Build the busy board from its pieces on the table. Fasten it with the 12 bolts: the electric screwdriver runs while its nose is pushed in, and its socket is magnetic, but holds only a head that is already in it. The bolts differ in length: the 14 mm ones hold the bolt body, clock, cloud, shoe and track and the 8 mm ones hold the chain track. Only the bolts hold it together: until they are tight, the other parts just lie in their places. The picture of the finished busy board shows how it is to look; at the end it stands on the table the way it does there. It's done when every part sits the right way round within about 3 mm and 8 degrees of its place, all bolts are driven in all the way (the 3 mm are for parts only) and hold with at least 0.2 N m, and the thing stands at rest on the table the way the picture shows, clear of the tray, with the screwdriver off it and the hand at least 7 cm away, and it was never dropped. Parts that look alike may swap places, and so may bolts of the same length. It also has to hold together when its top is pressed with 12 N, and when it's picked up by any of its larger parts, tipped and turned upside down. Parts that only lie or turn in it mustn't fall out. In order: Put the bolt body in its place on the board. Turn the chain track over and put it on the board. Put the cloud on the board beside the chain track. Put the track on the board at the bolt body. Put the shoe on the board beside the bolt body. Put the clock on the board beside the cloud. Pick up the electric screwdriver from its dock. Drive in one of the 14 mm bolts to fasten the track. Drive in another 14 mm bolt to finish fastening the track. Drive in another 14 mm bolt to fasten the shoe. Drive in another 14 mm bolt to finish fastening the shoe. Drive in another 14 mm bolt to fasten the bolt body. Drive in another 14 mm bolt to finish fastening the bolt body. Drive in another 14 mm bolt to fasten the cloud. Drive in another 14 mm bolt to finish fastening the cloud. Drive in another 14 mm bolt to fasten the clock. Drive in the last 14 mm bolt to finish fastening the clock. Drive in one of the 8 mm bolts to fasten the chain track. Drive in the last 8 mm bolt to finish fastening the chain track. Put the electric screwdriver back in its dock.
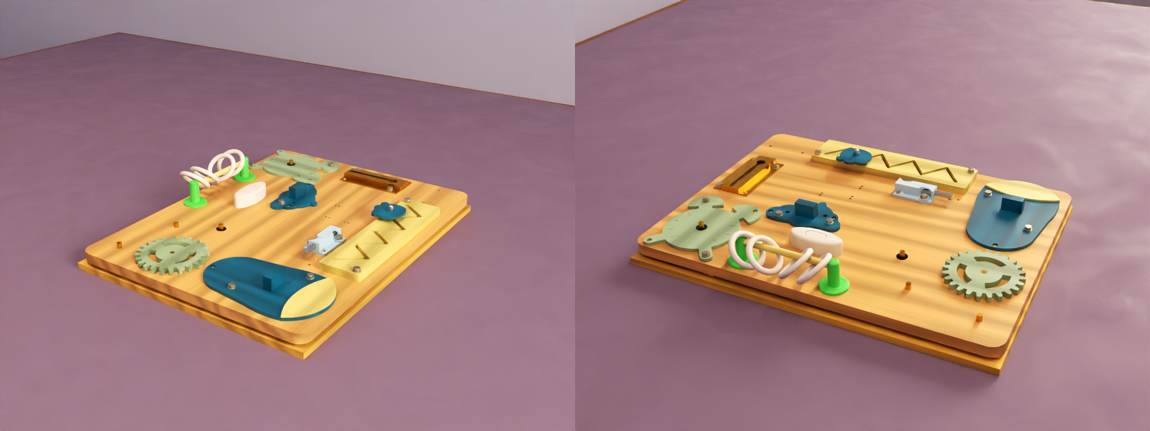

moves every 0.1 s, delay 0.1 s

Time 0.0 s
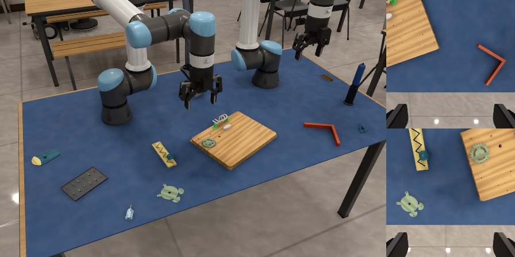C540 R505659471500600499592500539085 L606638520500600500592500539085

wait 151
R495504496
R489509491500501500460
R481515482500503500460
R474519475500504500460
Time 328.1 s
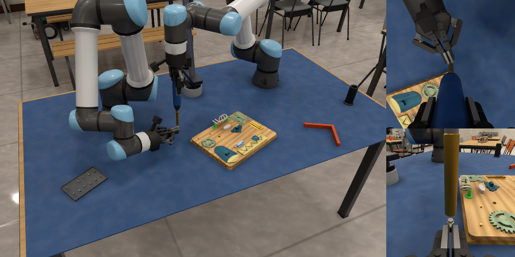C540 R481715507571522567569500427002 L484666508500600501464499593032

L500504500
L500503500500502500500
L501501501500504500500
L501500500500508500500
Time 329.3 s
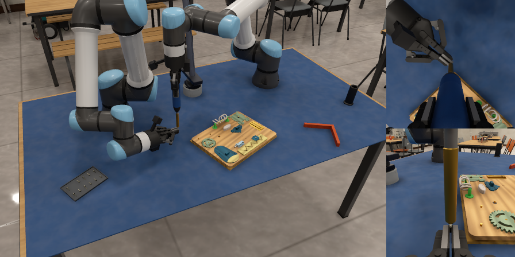C540 R481715507571522567569500427002 L483668508501600500512500599032

L499500500501544500500
L499500500501544500500
L501500500501545501500
L501499500501544501500
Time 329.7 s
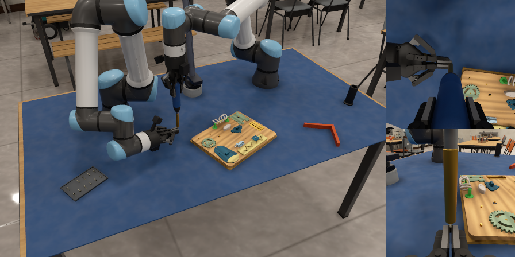C540 R481715507571522567569500427002 L483668508501600500570499572032

L500499500501540500500
L500500502500523500500
L500501501500496500500
L500501500501478500500
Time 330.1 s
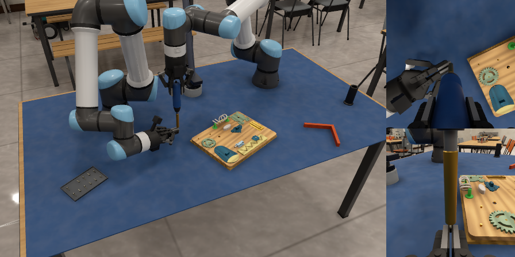C540 R481715507571522567569500427002 L483668509500600500597500526032

L499501500501473500500
L500501499501472500500
L501501499501473501500
L501501501500479501500
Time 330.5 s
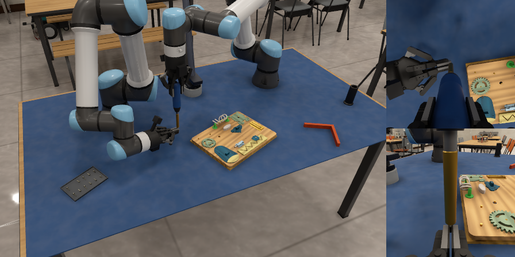C540 R481715507571523567569500427002 L483668508501600500581499559032

L499500501500490500500
hold
hold
hold
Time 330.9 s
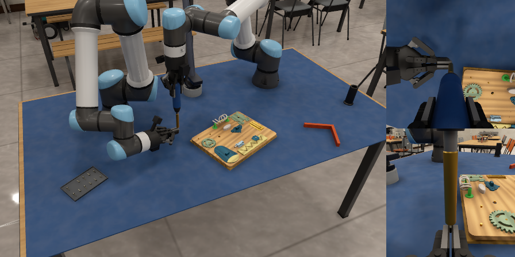C540 R481715507571523567569500427002 L483668508501600500568499573032

hold
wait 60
R500500500501500500514
R500500500501500500510
hold
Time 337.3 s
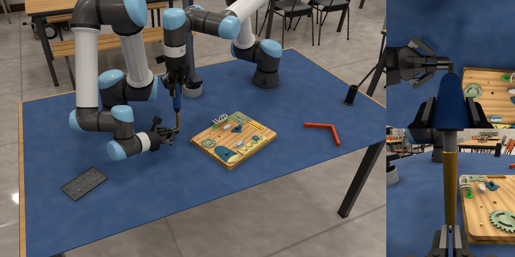C540 R481715507571522567569500427017 L483669509500600500568499573032

hold
hold
R496499497 L503494500
R491497492499500500493 L506489501
R487489486497498500500 L519487502500502500500
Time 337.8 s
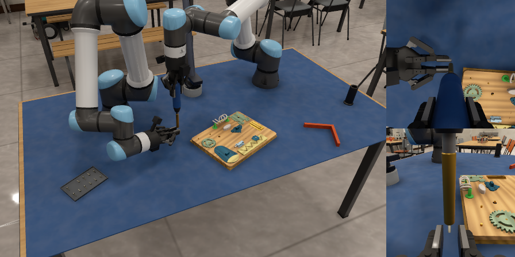C540 R480715506571522567569500427016 L483668509500600501568499573032

R484479482495495499500 L535490504500506500500
R482477481492492499500 L547494504500509500500
R482481482488489499500 L554499505500510500500
R481486483486487499500 L556501505500511500500
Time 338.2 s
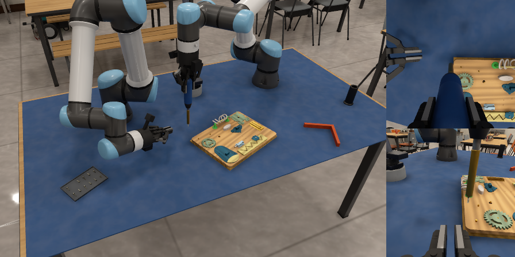C540 R473708499567527569573494432008 L497664510500600500574500567032

R479491483486487500500 L554502505500511499500
R478495483486487500500 L553503506500511499500
R478498483486487499500 L551503507500511499500
R477500482486487499500 L551503507500511499500
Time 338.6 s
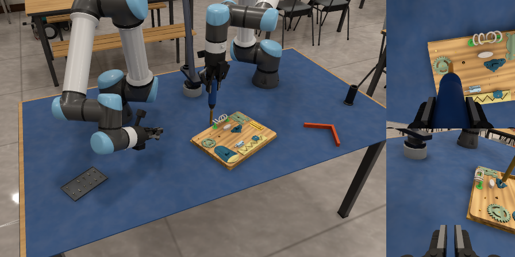C540 R464703492554543573584481449008 L521666511499600500584500554032

R475501482486487500500 L551505507500511499500
R474501482485487500500 L552505505500511499500
R473502481485487500500 L553505502501511499500
R473504483486487500500 L551506501501510499500
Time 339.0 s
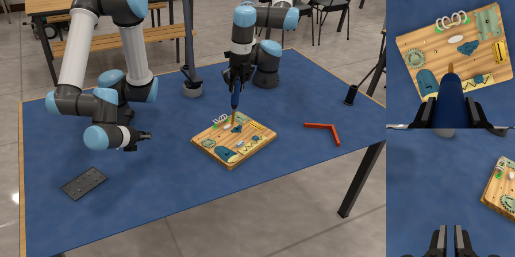C540 R453703484541558571591472471008 L544668514499600500592501539032

R474505483485486500500 L551507503500511499500
R475505483485486500500 L547510503500510499500
R476506485485487500500 L540513503500508499500
R475507486485487500500 L527514502
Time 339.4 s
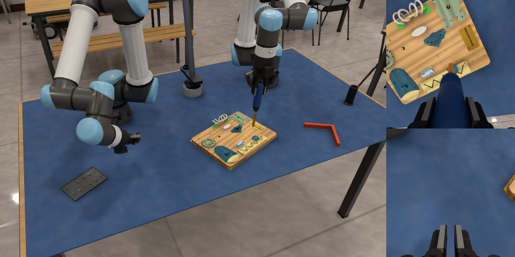C540 R441705477528572563595468495008 L566672514499600500597501524032

R474507487485487500500 L514511502500502500500
R472508488485487500500 L505508501
R472508488484487500500 L502506500
R472508487484487500500
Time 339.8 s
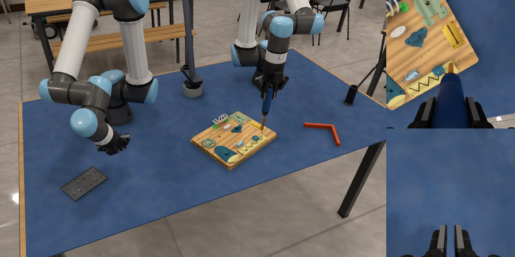C540 R430708471517584551593469520008 L574678515499600500598501519032

R472507486485487500500 L500500500
R472507487485487500500
R474509488485488500500
R476510487484488500500
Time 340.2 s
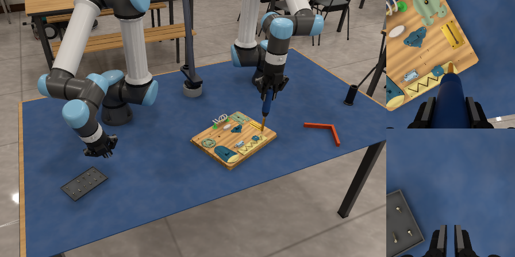C540 R417711466510594534586475544008 L574678515499600500598500519032

R477511487484487500500
R476512486484487501500
R475512486485488501500
R476513486486488500500
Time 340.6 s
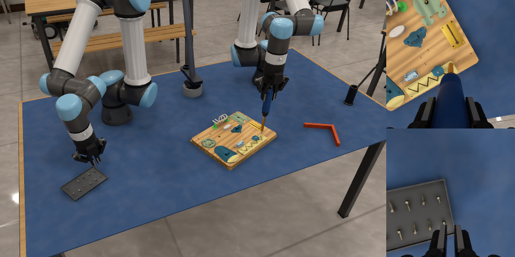C540 R407715460506599513576487563008 L574678515499600500598501519032

R479515487487489500500
R484516491491493500500
R491515495495496500500
R496512497
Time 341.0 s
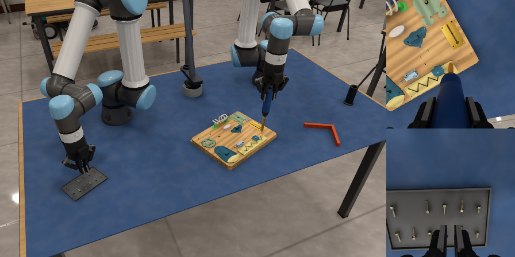C540 R397722455506600497566499575008 L574678515499600500598500519032

R500508499
R501504500499500501500
R500501500
hold
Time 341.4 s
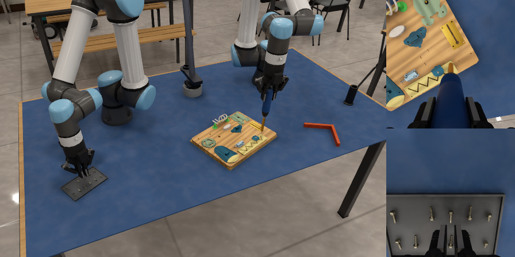C540 R396725454505600496565500576008 L574678515500600500598500519032

hold
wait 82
L499501500
L499502500
L499502500
